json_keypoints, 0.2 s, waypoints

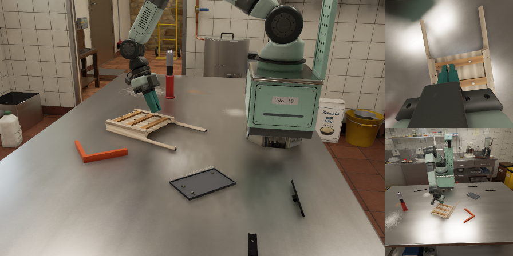R 421 -17 74, -40 19 -90, 43 90 0, 6. Camera 167 1158 469, 9 -93 -36, -99 -11 3
{"arm": {"points": [468.5, -39.3, 182.2, 415.5, -28.8, 74.3, 426.7, -5.1, 74.3]}}

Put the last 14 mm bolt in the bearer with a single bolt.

{"arm": {"points": [468.6, -39.0, 177.4, 416.0, -27.6, 69.4, 426.1, -6.3, 69.4]}}
